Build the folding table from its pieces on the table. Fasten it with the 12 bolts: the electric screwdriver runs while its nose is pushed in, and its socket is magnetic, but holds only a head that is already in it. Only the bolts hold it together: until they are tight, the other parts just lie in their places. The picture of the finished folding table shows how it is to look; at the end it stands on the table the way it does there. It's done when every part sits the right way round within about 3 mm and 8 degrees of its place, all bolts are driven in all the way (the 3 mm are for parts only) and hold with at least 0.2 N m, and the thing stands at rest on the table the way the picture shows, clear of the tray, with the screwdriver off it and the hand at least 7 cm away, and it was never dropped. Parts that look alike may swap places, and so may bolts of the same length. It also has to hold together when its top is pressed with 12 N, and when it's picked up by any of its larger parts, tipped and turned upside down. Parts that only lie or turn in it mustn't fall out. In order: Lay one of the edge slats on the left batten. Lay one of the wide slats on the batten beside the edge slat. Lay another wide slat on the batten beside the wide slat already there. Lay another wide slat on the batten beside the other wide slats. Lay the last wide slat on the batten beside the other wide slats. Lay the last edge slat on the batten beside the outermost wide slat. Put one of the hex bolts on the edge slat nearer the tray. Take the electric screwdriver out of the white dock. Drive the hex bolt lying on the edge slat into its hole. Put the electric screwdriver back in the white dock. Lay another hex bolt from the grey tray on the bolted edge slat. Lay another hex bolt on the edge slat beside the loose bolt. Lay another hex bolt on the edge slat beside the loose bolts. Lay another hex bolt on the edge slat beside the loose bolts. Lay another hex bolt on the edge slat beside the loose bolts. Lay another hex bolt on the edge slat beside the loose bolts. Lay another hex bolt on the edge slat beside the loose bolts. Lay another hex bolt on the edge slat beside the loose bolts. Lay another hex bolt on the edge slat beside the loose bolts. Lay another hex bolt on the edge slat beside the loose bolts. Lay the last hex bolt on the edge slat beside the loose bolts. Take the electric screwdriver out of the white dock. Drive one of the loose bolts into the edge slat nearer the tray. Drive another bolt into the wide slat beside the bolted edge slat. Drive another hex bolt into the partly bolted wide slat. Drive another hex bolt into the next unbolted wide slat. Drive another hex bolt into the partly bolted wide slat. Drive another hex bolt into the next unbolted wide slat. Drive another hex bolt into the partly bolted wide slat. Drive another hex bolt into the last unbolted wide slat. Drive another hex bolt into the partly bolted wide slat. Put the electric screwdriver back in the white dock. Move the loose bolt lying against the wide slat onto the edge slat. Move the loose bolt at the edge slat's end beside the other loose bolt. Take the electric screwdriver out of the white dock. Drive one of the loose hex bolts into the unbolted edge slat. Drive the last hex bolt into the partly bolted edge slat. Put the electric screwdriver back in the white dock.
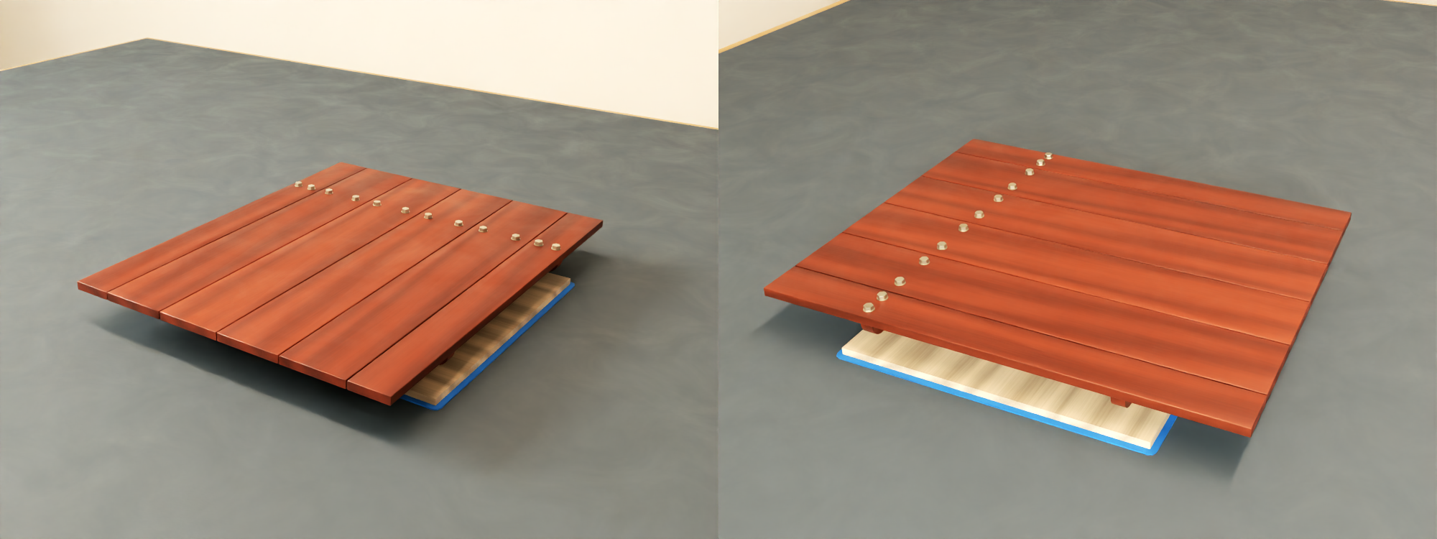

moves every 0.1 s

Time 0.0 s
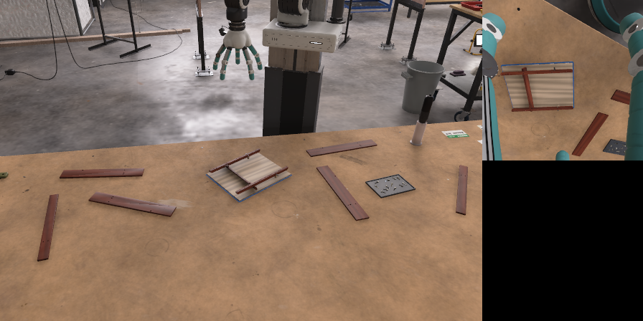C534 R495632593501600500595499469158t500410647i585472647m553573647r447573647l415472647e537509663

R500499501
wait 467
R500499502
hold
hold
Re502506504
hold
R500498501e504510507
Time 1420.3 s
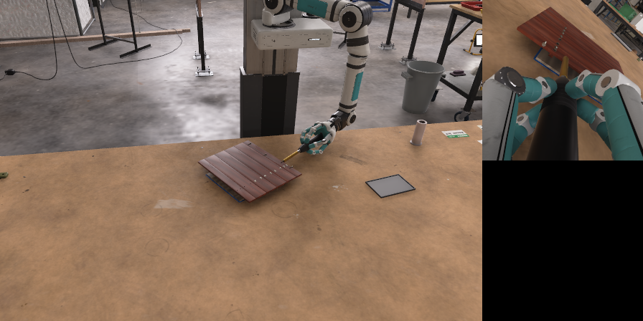C534 R564704572427519435441531575025t500477645i519492644m513514644r490518644l477496645e605590618

R507496506
R509497508i475509483
R510497509
R509497509
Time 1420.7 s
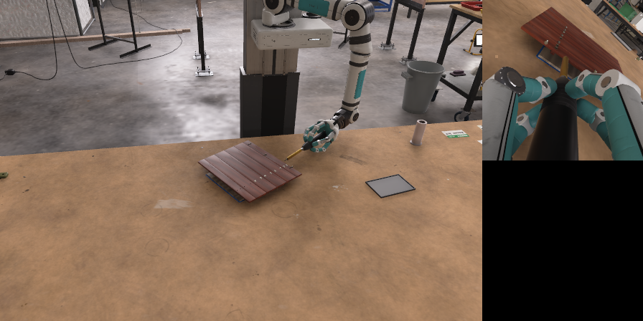C534 R568703575427519435441531575025t500477645i519492644m513514644r490518644l477496645e608589622

R506498506
R502499503
hold
hold
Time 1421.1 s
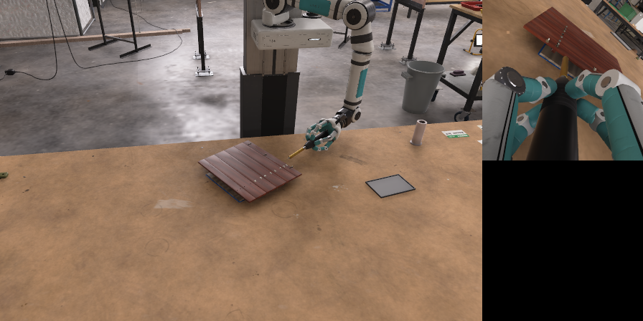C534 R570703577427519435441531575025t500477645i519492644m513514644r490518644l477496645e609589623

Rl532506478
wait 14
Rr515474479
R499498501
R496494498502500498500
R491489493504500495500
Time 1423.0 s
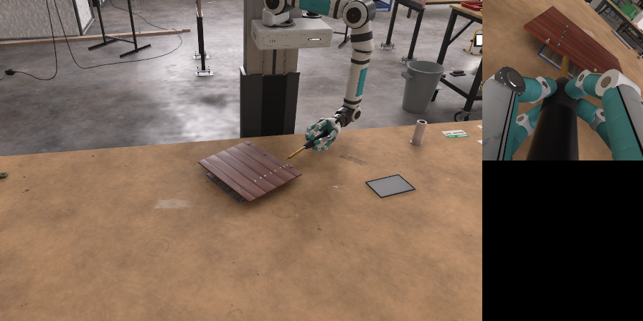C534 R570701576427522435442531575025t500477645i519492644m513514644r490518644l477496645e609588623

R484481487507500492500
R479474483509500489500
R475469481510500487500
R473468480511500486500
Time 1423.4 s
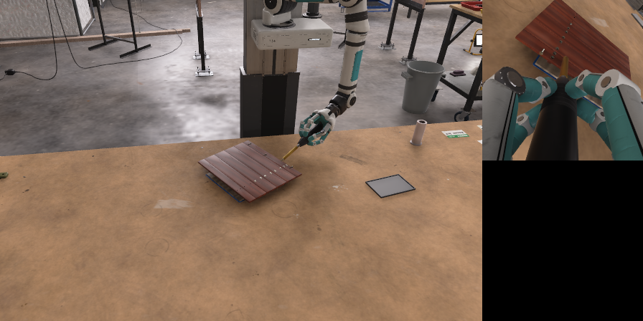C534 R561692568432542439447529579025t500477645i519492644m513514644r490518644l477496645e599567615

R473468479511500485500
R474468478510501485500
R474469477508503483500
R474470477505507481500
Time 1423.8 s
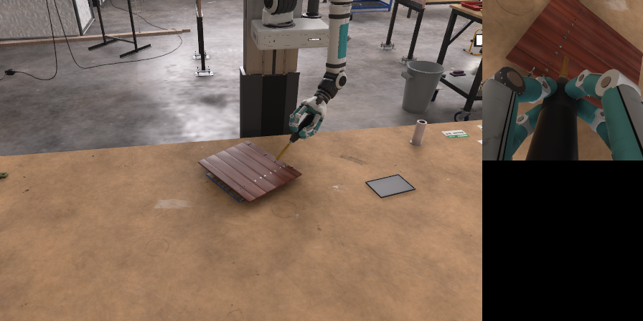C534 R550680559444565448457530585025t500477645i519492644m513513644r490518644l477496645e578542611

R473472477501513477500
R473474477498519474500
R475479480494525474500
R480484484490529475500
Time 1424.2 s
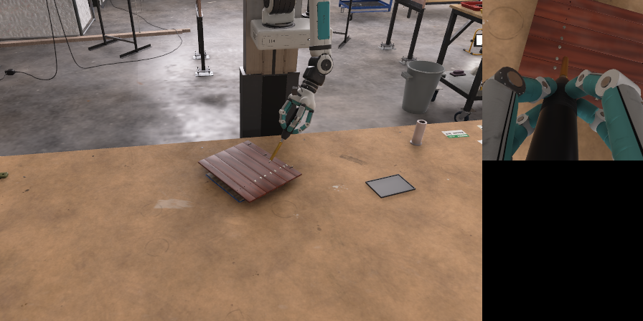C534 R540671549457581459498544590025t500477645i519492644m513513644r491518644l477497645e558528614

R485490488488532477500
R488493490488533480500
R490496493488534481500
R491496494488535482500
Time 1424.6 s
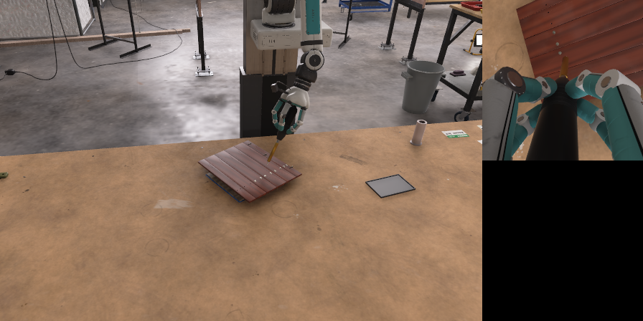C534 R536669545464586464553551568025t500477645i519492644m513514644r491518644l477497645e551525614

R491496494488535482500
R490496493488535482500
R490496494489535483500
R491496494490535483500
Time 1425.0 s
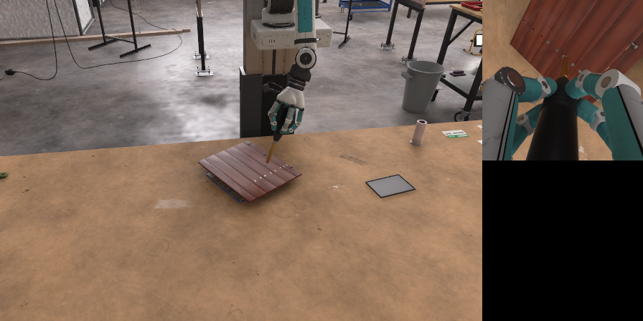C534 R533668542468589468589539522025t500477645i519492644m513513644r491518644l477497645e547525614

R491497494491536484500
R490497493491536484500
R491497493491536484500
R491497494491537485500
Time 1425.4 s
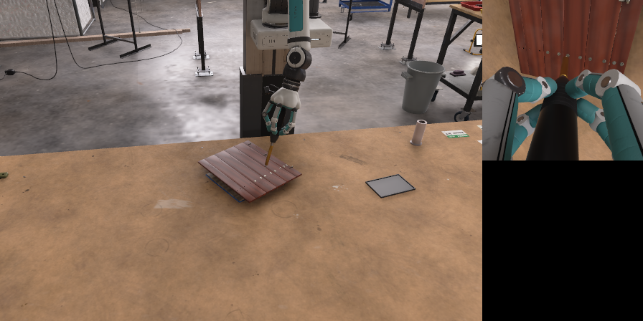C534 R529668539474592471593516467025t500477645i519492644m513513644r491518644l477497645e543525613

R491497493492537485500
R490497493493537485500
R491496493493538486500
R491497494494538487500
